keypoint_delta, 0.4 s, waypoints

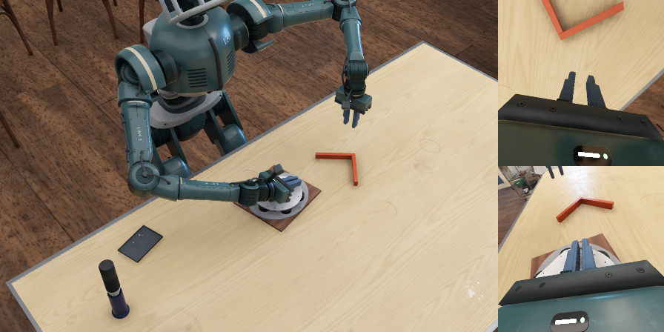R 114 1382 1308, 71 39 59, 64 -1 -77, 6. L 306 1334 1531, 0 100 0, -78 0 63, 22. Base. Camera 1432, -2 71 71, 100 2 0

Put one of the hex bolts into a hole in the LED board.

R500506500504500495496500505 L500499502500501498500500498 B500500500
